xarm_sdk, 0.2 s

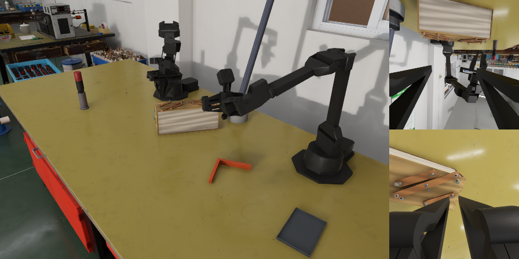R 360 -141 185, 13 -17 -98, 98 -12 15, 13. L 315 114 237, -29 -91 -28, 95 -31 1, 66. Camera 1002 781 664, -58 -64 -50, -74 67 1
right.set_servo_cartesian([360.3, -141.1, 185.3, 171.0, 8.6, 81.8])
right.set_gripper_position(170)
left.set_servo_cartesian([315.0, 113.8, 236.8, 177.3, 73.7, 69.4])
left.set_gripper_position(850)

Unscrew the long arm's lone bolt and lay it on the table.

right.set_servo_cartesian([370.6, -137.9, 179.0, 175.6, 2.6, 73.3])
right.set_gripper_position(172)
left.set_servo_cartesian([315.0, 113.7, 236.6, 177.4, 73.7, 69.5])
